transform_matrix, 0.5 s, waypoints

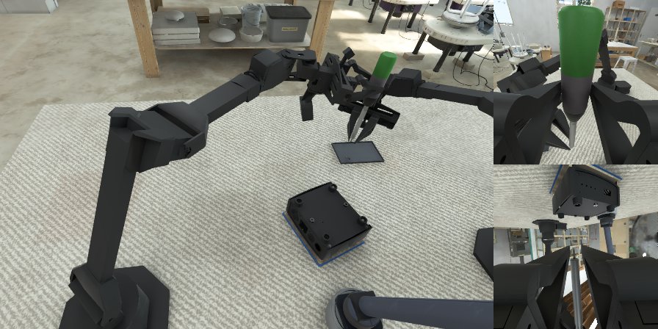R 365 -103 175, -72 61 -32, -65 -76 0, 14. L 359 -95 325, -17 -97 -18, -99 17 0, 32. Camera -121 261 625, 67 -13 -73, -14 -99 5
right matrix: 0.238 -0.647 -0.724 0.365 -0.207 -0.762 0.613 -0.103 -0.949 0.004 -0.315 0.175; gripper: 0.014
left matrix: -0.026 -0.986 -0.165 0.359 -0.175 0.167 -0.970 -0.095 0.984 0.004 -0.176 0.325; gripper: 0.032

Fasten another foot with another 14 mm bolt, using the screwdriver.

right matrix: 0.241 -0.648 -0.723 0.383 -0.206 -0.762 0.614 -0.119 -0.948 0.001 -0.317 0.173; gripper: 0.022
left matrix: -0.025 -0.986 -0.165 0.359 -0.174 0.167 -0.970 -0.095 0.984 0.005 -0.176 0.326; gripper: 0.027
